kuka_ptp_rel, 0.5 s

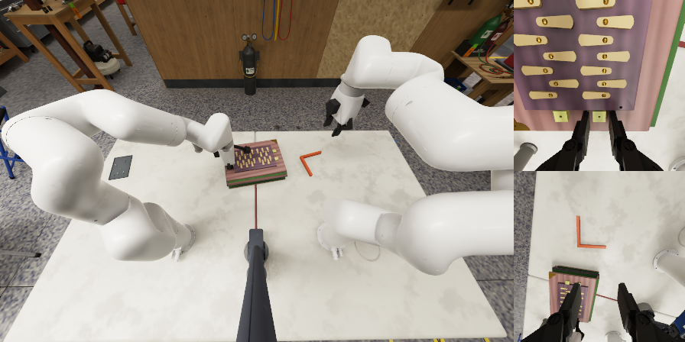R joints -17 -28 17 126 8 82 67, 400 -298 330, 0 1 -100, -94 -34 0, 50. L joints 52 -4 -20 145 -2 39 -46, 389 128 102, 0 0 -100, -98 -18 0, 27. Camera -91 -1 794, 53 -1 -85, -1 -100 0

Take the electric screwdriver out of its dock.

L: PTP_REL {A1 -0.46, A2 -2.87, A3 -0.02, A4 -1.07, A5 -0.49, A6 3.80, A7 -0.38}
L: GRIP(60.1)
